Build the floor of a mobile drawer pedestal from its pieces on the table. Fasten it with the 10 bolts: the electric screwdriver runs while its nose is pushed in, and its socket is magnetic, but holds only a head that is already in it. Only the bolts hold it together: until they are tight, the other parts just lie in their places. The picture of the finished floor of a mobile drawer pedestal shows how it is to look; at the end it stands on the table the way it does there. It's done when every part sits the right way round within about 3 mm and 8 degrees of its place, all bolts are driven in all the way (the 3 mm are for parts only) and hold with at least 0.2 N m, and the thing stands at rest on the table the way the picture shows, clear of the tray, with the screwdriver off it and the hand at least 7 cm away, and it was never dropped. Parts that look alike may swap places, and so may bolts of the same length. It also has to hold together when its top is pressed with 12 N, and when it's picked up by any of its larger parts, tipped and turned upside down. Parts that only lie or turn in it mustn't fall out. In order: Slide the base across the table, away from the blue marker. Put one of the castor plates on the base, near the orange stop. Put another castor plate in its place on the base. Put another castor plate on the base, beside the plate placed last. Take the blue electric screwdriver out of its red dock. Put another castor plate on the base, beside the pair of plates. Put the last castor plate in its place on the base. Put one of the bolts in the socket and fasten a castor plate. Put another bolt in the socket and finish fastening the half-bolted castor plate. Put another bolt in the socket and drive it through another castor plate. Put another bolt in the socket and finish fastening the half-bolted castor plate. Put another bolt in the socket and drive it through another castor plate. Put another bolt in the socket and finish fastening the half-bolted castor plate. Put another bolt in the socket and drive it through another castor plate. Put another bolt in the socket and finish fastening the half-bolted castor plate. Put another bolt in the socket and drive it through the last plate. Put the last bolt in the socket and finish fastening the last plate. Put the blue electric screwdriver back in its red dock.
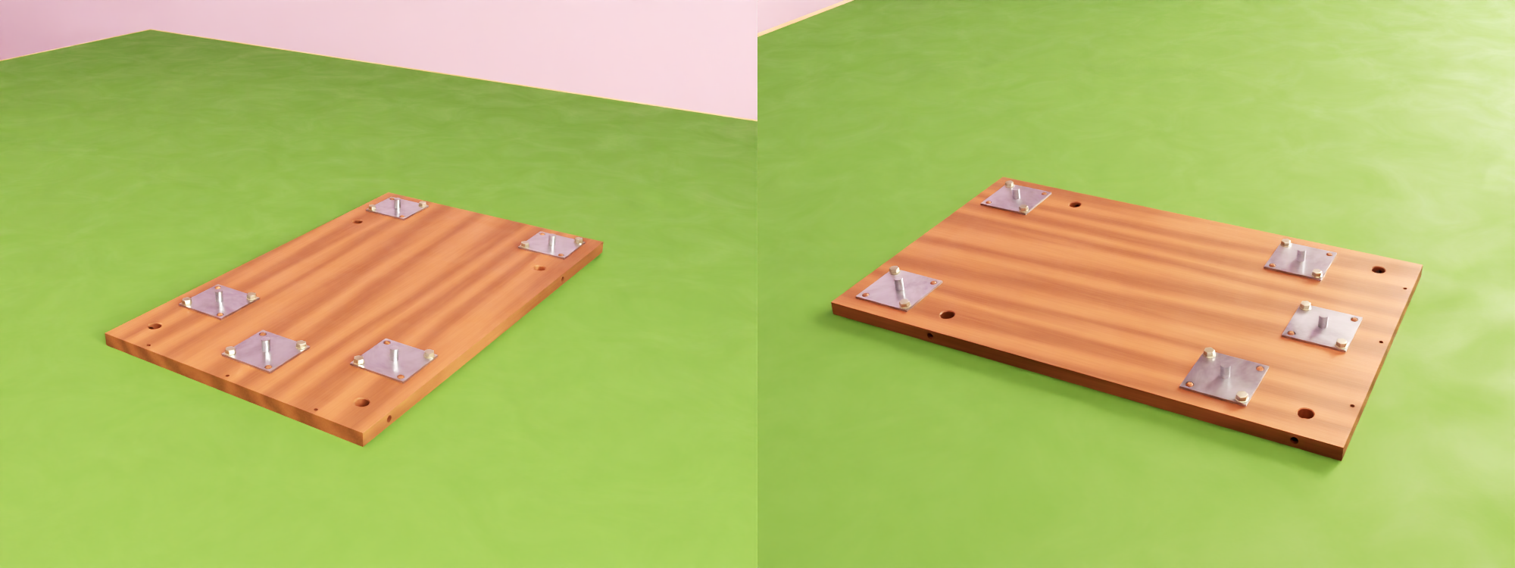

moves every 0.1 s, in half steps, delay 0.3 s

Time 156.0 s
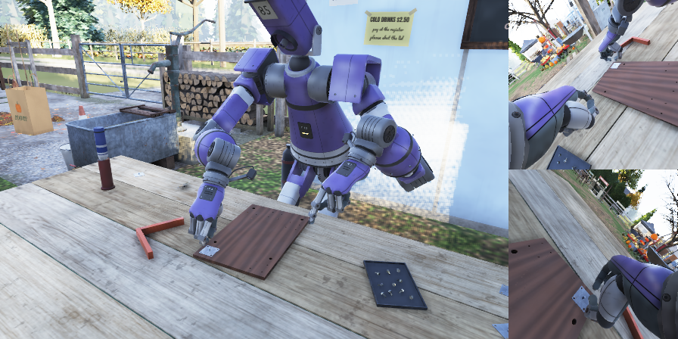C521 R472617436486599497476494403004t518533606i518561608m506543574r490540566e465579533 L549601439501600501582499557000t533422594i528390621m505460564r490462559e617593490

R499494502
hold
hold
hold
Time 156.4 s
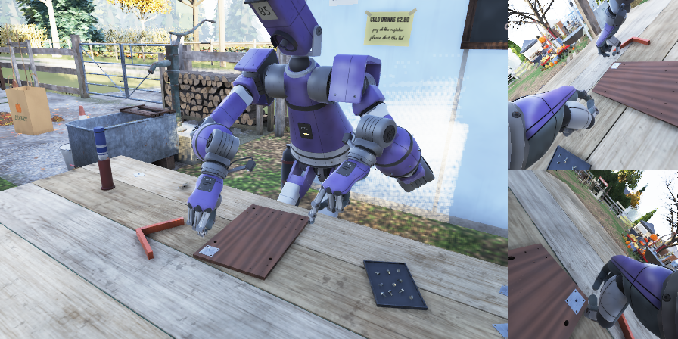C521 R471612436486599497476493403004t518533606i518561608m506543574r490540566e463576533 L549601439501600501582499557000t533422594i528390621m505460564r490462559e617593490

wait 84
R499500504500498500500
R494500513500494500500
R489500530501488498500
R484500549501480498500
R475500570503472497500
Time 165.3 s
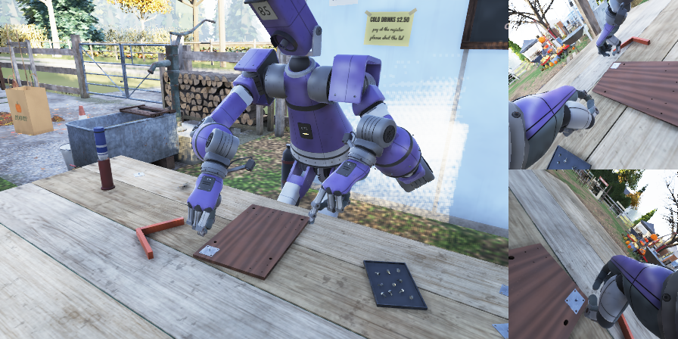C521 R471612436486599497476493403004t518533606i518561608m506543574r490540566e463576533 L549601439501600501582499557000t533422594i528390621m505460564r490462559e617594490

R470500584501466496500
R467502594501462496500
R465500598504460495500
R466500596504460495500e442482594
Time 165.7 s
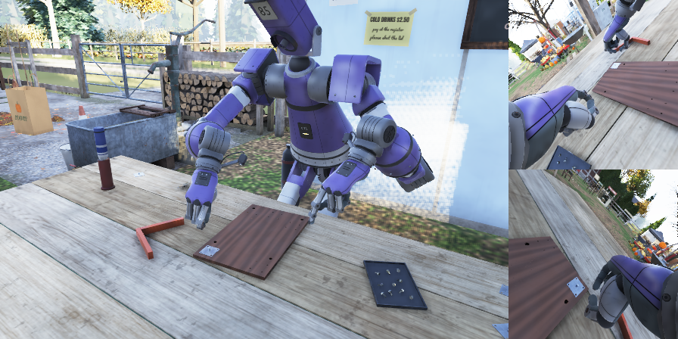C521 R468611446487599495490494401004t518533606i518561608m506543574r490540566e455579543 L550601439501600501582499557000t533422594i528390621m505460564r490462559e617594490

R465500598504458495500
R466500596504460495500
R465500598504460495500
R466500596505460497500
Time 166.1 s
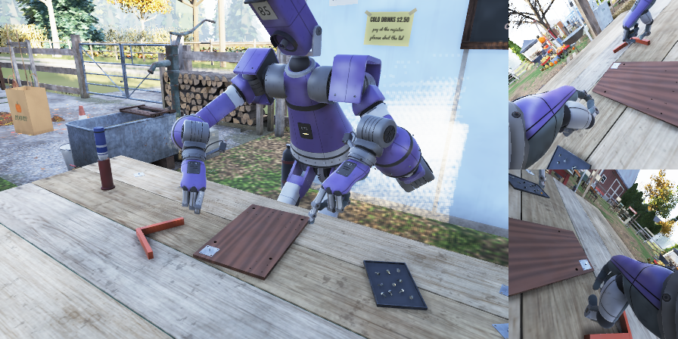C521 R461611465491599494517495402004t518533606i518561608m506543574r490540566e442579563 L549601439501600501582499557000t533422594i528390621m505460564r490462559e617594490

R466502596505460497500
R467502594505460497500
R466500599505458497500
R466500599505460497500
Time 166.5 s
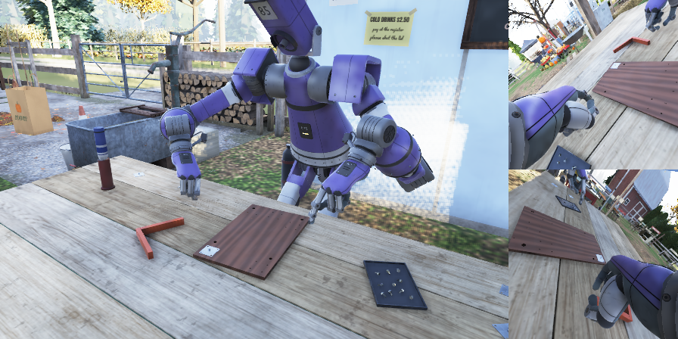C521 R454611486495600494545497411004t518533606i518561608m506543574r490540566e434573582 L549601439501600501582499557000t533422594i528390621m505460564r490462559e617593490

R465500600505460497500
R466500596504460498500
R467500594504460498500
R467502592506460499500
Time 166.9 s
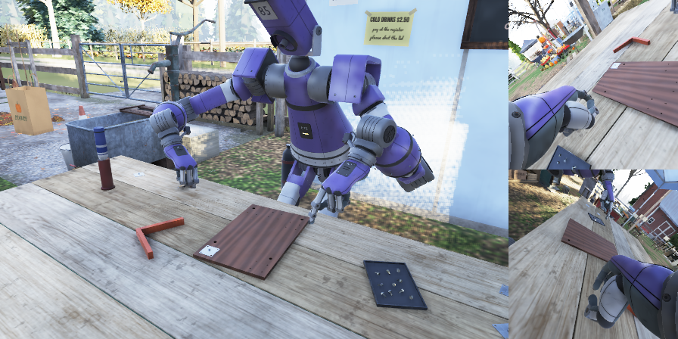C521 R448612506498600496568498427004t518533606i518561608m506543574r490540566e432567597 L549601439501600501582499557000t533422594i528390621m505460564r490462559e617593490

R469502583506466499500
R473500568504472498500
R483500550504480498500
R490500528503488500500
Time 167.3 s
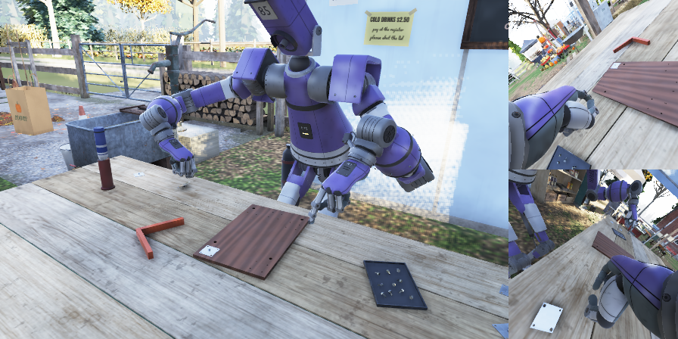C521 R441611525499600498586499449004t518533606i518561608m506543574r490540566e432561608 L549601439501600501582499557000t533422594i528390621m505460564r490462559e617593490

R494500513503494500500
hold
hold
hold
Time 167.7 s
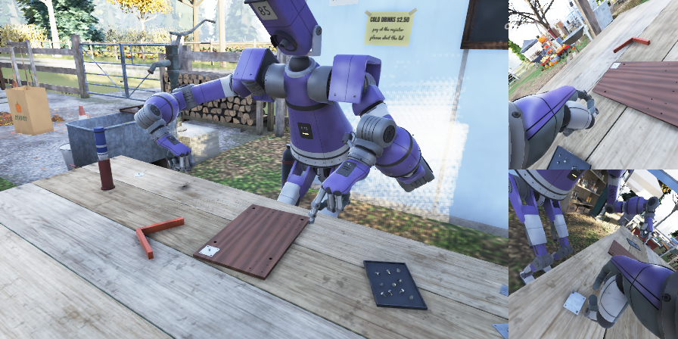C521 R437611536500600499593500463004t518533606i518561608m506543574r490540566e432558613 L549601439501600501582499557000t533422594i528390621m505460564r490462559e617593490

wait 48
Rt500498500i500501500
R502502501t499495500i499505500
R500508503t500497500i500501500
R502518504t499494501i499506500
R503530505499502502500i500502500
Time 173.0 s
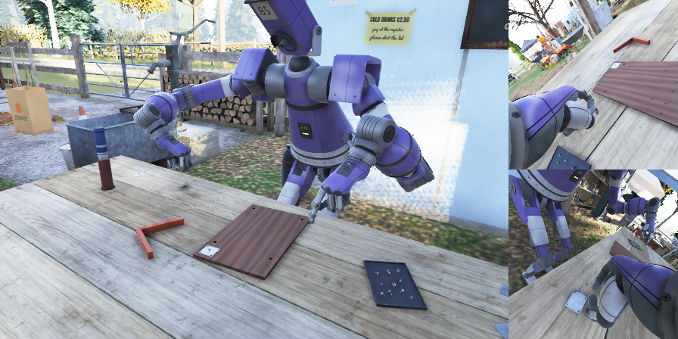C521 R437611537500600500593500464004t518533606i518561608m506543574r490540566e432558612 L549601439501600501582499557000t533422594i528390621m505460564r490462559e617593490

R502536507t499493501i499507500
R501538508t499493500i499508500
R502538507
R502540504t500500499i500501500e501506498
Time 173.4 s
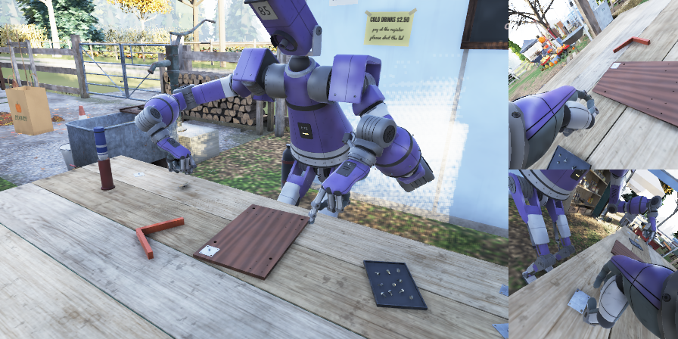C521 R438615538500600500593500463014t517527607i518566608m506544574r490540566e432558613 L549601439501600501582499557000t533422594i528390621m505460564r490462559e617593490

R502534501t500499500i500501500
R500524500500502500500t500501500i500499500
R500518503t500501500i500498500
R499510502t500505499i500495499m500500498r500500499
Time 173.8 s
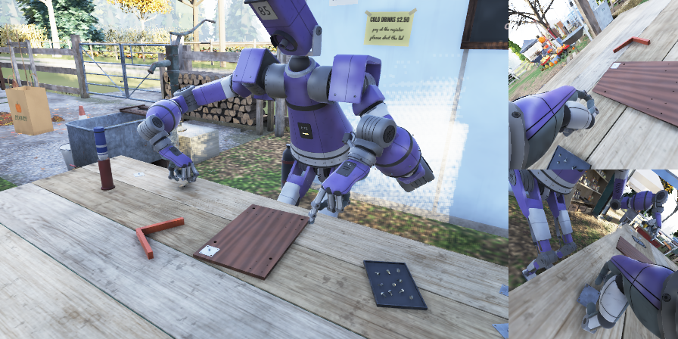C521 R438623539500600500593500463023t516520607i517574608m506544574r490540566e433560613 L549601439501600501582499557000t533422594i528390621m505460564r490462559e617593490

R497504500t501506498i501494498m500500497r500500497
R494500501t501506498i501495498
R494500501t501504499m500500497r500500497
R494498501t500503500i500498500m500500497r500500497
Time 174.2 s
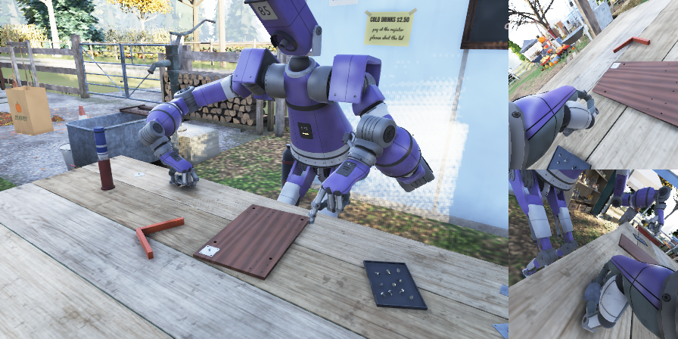C521 R438627539500600500593500462020t516522606i517571608m506544574r490540566e433561613 L549601439501600501582499557000t533422594i528390621m505460564r490462559e617593490

R496496502t500502500i500498500m500500497
R496492502t500503500i500497500m501500497r500501497
R496488502t500503500i500497500m501500497r500501497
R496486502t500503500i500496500m500500497
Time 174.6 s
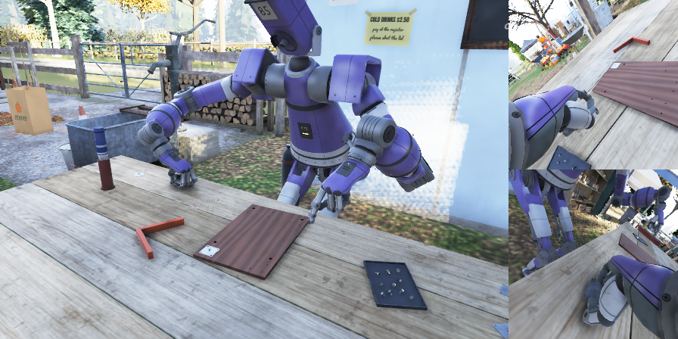C521 R437627539500600500593500462011t517529605i518566606m506544570r490540562e433561613 L549601439501600501582499557000t533422594i528390621m505460564r490462559e617593490

R495486503t500503500m500500497r500501497
R495486503t501503500i501497500m500500497
R492486504t501503500i501497500m500501498
R490488502t501503499r500501499
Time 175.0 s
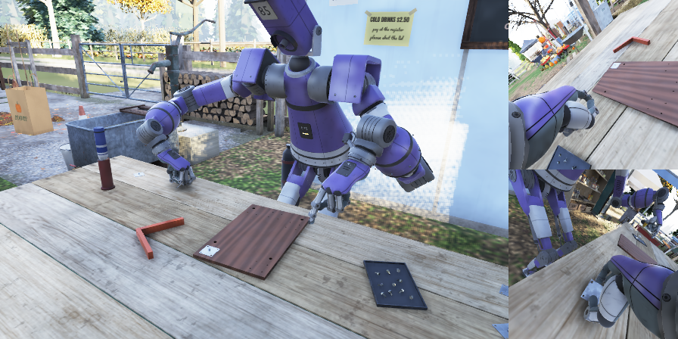C521 R436625540500600500593500462007t517532605i518563606m507544566r490541558e433560613 L549601439501600501582499557000t533422594i528390621m505460564r490462559e617593490

R489492504t500503499i500497499m500501499
R488496506t500503499i500497499
R489498504i500498500m500500501r500500501
R490500502t500498501i500502501m500499506r500499505
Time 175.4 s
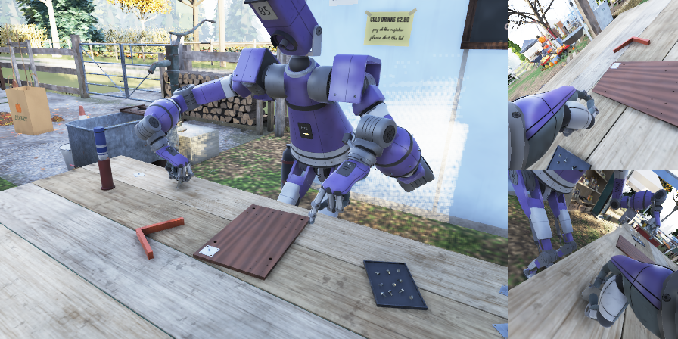C521 R434622541500600500593500462002t518535605i519559606m506544563r490542556e433559614 L549601439501600501582499557000t533422594i528390621m505460564r490462559e617593490

Rt499492502i498508502m500499509
R500502500t499493502i499504502m500501507r500497507
R503506500t500492501i499507501m500500506r500498507
R503512500t500498501i500502501r500499505
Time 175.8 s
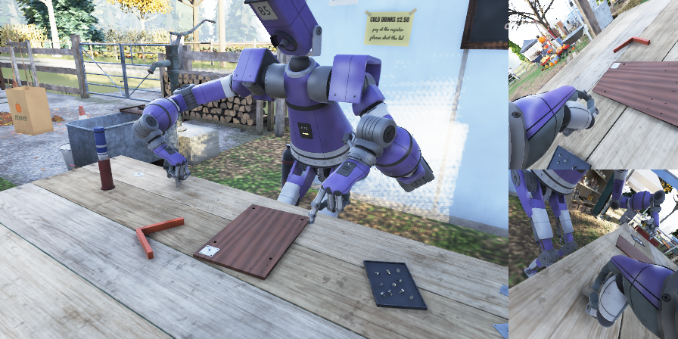C521 R432622541500600500593500462000t518538604i519557606m507544564r490542557e433559614 L549601439501600501582499557000t533422594i528390621m505460564r490462559e617593490

R500518500t500495500i499506500
R499520502t500499500i500502500
R497518500t499493501i499506500
R496514502t500498500i500501500
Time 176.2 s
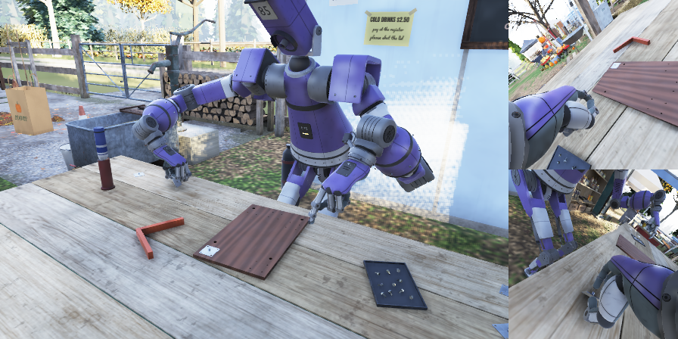C521 R432623541500600500593500462010t518529606i518565608m507544573r490540566e433559614 L549601439501600501582499557000t533422594i528390621m505460564r490462559e617593490

R493510502t499493500i499506500
R492504504t500497500i500501500
R492498504t499494500i499506500
R492494504t500499500i500499500
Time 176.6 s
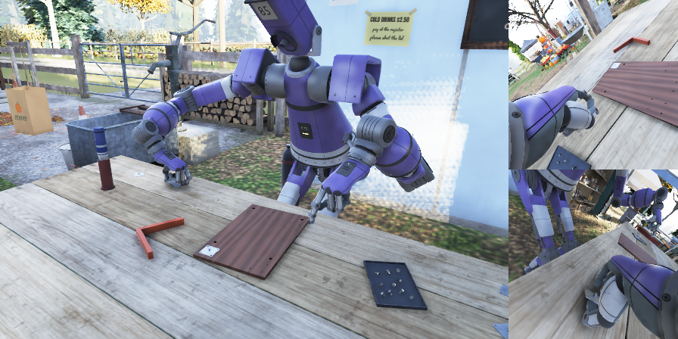C521 R432626542500600500593500462017t517524607i517569608m507544574r490540566e433561613 L549601439501600501582499557000t533422594i528390621m505460564r490462559e617593490

R493482502t500502500
R496470499500504500500t500505499i501495499m500500499r500500499
R496456499500518500500t500507499i501494498m500500497r500500497
R494444498500534500500t500506499i501494498
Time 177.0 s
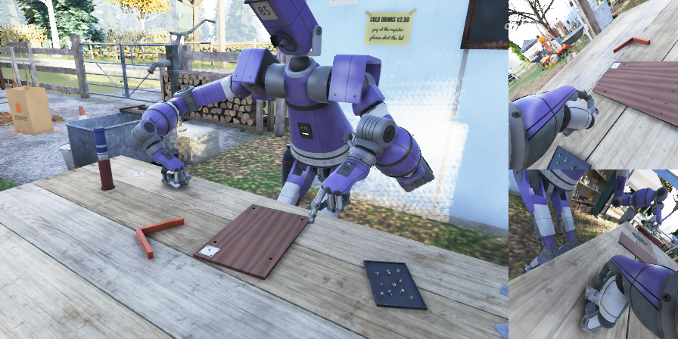C521 R430627542500600500593500462024t517519607i516573608m507544574r490540566e433561613 L549601439501600501582499557000t533422594i528390621m505460564r490462559e617593490

R493450497500538500500t501505499i501495499m500500497r500500497
R495464496500530500500t500504499m500500497r500500497
R497482497500516500500t500503499i500497499m500500497
Rt500503499i500497499m500500497r500500497
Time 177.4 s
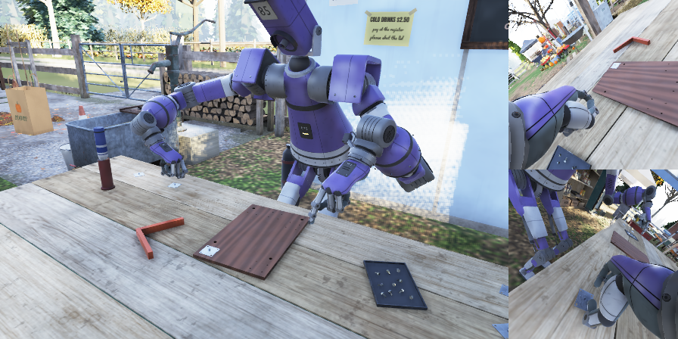C521 R429618542500600500587500451014t517526606i518567606m507544571r490540564e433555617 L549601439501600501582499557000t533422594i528390621m505460564r490462559e617593490

Rt501503500i500496500m500500497r500501497
R500500500t501504500i500496500m500500497
Rt501504500m500500497r500501497
Rt500504499i500496499m500500497r500501498
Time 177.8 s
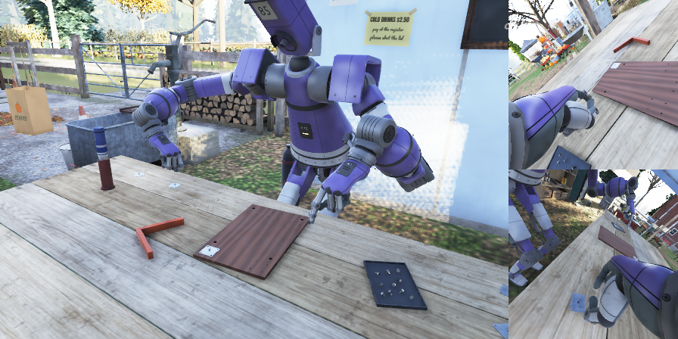C521 R428613542499600500579501439008t517531605i518563605m507544568r490540561e433551620 L549601439501600501582499557000t533422594i528390621m505460564r490462559e617593490

Rt500503499i500497500m500501498r500501498
Rt499498502i499503503m500500507r500499507
Ri499504503r500499507
hold
